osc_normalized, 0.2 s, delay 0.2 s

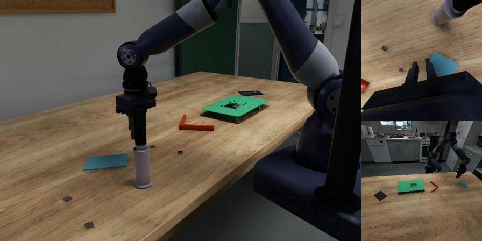R 422 357 93, 0 0 -100, -31 95 0, 21. Base. Camera -328 726 417, 78 -54 -33, -57 -82 -1

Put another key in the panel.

[-0.012, -0.190, -0.033, 0.002, -0.002, -0.378, 0.20, 0.000, 0.000, 0.000]
